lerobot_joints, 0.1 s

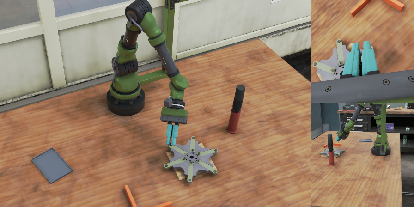R joints -4 14 22 138 -108 55 -48, 383 16 119, 63 -45 -63, -63 -77 -8, 8. Camera 1294 -541 1290, -65 35 -68, 45 89 3
{"j1.pos": -4.3, "j2.pos": 13.5, "j3.pos": 22.0, "j4.pos": 138.0, "j5.pos": -108.2, "j6.pos": 55.2, "j7.pos": -48.0, "grip.pos": 9}

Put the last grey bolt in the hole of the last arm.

{"j1.pos": -17.0, "j2.pos": 26.9, "j3.pos": 20.8, "j4.pos": 135.8, "j5.pos": -122.6, "j6.pos": 78.8, "j7.pos": -42.4, "grip.pos": 0}
